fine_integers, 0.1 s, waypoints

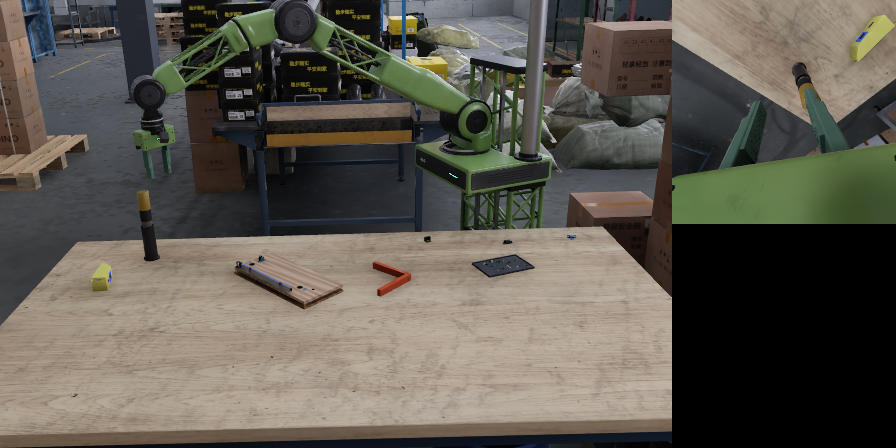R 1085 -18 266, -1 -1 -100, 88 48 -1, 50. Base. Camera 1292 1961 845, -33 -87 -37, -93 37 -3
108458,-1763,26563,-16008,-27012,162,5013,0,0,0

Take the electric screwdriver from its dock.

108415,-1718,26565,-16004,-27023,165,5014,5213,-2139,6
